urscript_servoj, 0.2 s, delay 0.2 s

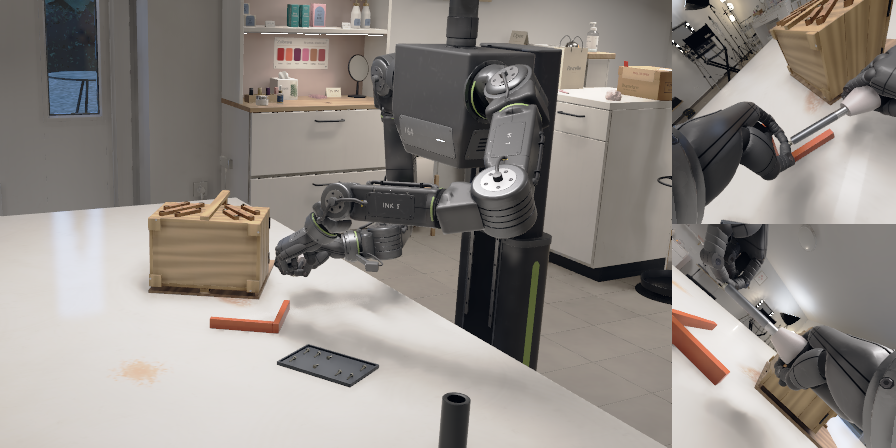R joints -10 3 -50 102 -86 -72 81, 407 -38 69, 64 -28 -71, 68 -23 70, 0, tips 14 40 101, 18 46 104, 4 29 98, -11 39 103, -23 39 90. L joints 51 48 -77 111 51 -46 35, 457 77 94, -13 -18 -97, -81 59 0, 0, tips 15 -35 90, 16 -45 92, 6 -37 53, -9 -36 47, -19 -35 43. Torso joints 746. Base. Camera 1152 1484 622, -47 -84 -26, -88 48 4
servoj([-0.1751, 0.0506, -0.8737, 1.7808, -1.4959, -1.2555, 1.4177]) # right
rq_move(255) # right
set_thumb([0.014, 0.040, 0.101]) # right
set_index([0.018, 0.046, 0.104]) # right
set_middle([0.004, 0.029, 0.098]) # right
set_ring([-0.011, 0.039, 0.103]) # right
set_little([-0.023, 0.039, 0.090]) # right
servoj([0.8900, 0.8319, -1.3419, 1.9458, 0.8971, -0.8019, 0.6043]) # left
rq_move(255) # left
set_thumb([0.015, -0.035, 0.090]) # left
set_index([0.016, -0.045, 0.092]) # left
set_middle([0.006, -0.037, 0.053]) # left
set_ring([-0.009, -0.036, 0.047]) # left
set_little([-0.019, -0.035, 0.043]) # left
set_torso([0.746])
set_base([0.000, 0.000, 0.0000])

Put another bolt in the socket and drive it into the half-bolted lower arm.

servoj([-0.1606, 0.0284, -0.8744, 1.7601, -1.4937, -1.2550, 1.4104]) # right
set_thumb([0.019, 0.056, 0.094]) # right
set_index([0.016, 0.028, 0.095]) # right
set_middle([0.004, 0.028, 0.098]) # right
set_little([-0.023, 0.037, 0.089]) # right
servoj([0.8900, 0.8322, -1.3420, 1.9459, 0.8982, -0.8013, 0.6032]) # left
rq_move(254) # left
set_thumb([0.019, -0.050, 0.081]) # left
set_index([0.020, -0.028, 0.076]) # left
